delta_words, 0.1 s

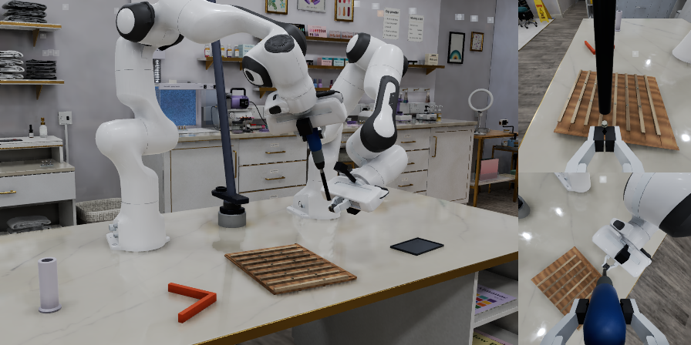R 141 142 1380, 34 80 50, 93 -22 -29, 34. L 214 348 1429, -74 46 -49, -55 0 84, 2. Camera 509, 0 17 98, 100 -1 0

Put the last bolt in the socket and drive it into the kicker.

R right 3 down 8 away 1 tipaway 0 close 34 L open 1
